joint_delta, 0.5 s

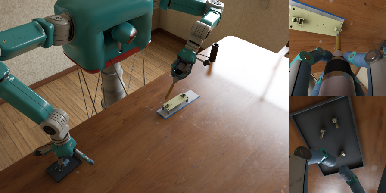R joints 87 93 -122 111 -89 46 88, 349 -484 19, 0 0 -100, -54 84 0, 10, tips 0 -12 111, 96 0 109, 0 12 111, -96 0 109. L joints 68 51 -59 114 -86 63 43, 411 66 160, -2 -57 -82, 88 -39 25, 27, tips 0 21 121, 20 0 122, 0 -19 122, -20 0 122. Torso joints 395. Base. Camera 917 -643 816, -52 52 -67, 70 71 1

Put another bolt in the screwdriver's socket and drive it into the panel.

R475492494493478471502499t500500501i500500500m500500500r500500499 L501500500500501501500486t500475484i458506460m500537468r542508461 B500500500
